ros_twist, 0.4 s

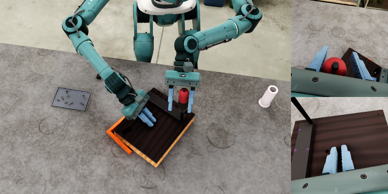R 626 -161 826, 42 58 -69, 81 -58 1, 11. L 671 -74 989, 80 -17 -58, -28 -95 -11, 52. Base. Camera 1154 -239 1830, -54 6 -84, 10 100 0

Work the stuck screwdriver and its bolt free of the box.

right_twist: {linear: {x: 0.000, y: 0.000, z: 0.000}, angular: {x: 0.00, y: 0.00, z: 0.00}}
right_gripper: {position: 0.011}
left_twist: {linear: {x: -0.042, y: 0.004, z: -0.006}, angular: {x: 0.04, y: 0.13, z: -0.04}}
left_gripper: {position: 0.052}
cmd_vel: {linear: {x: 0.000, y: 0.000}, angular: {z: 0.000}}
